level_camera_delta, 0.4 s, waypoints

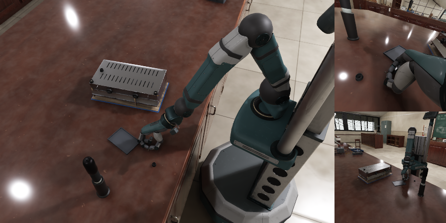R -84 948 576, -13 89 -45, -95 1 30, 0, tips 18 36 106, 19 53 108, 7 43 70. Base. Camera 944, -1 78 63, 100 1 0

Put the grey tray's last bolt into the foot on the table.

R500493500501501501500t500502500i500499500m500500500 B500500500
